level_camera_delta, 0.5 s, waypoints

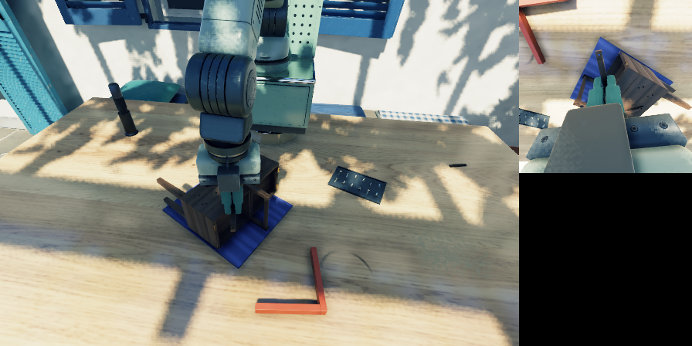R -45 345 303, 0 100 0, -100 0 -6, 7. Camera 502, 1 66 75, 100 -1 0

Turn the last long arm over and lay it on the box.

R485496524500430500498
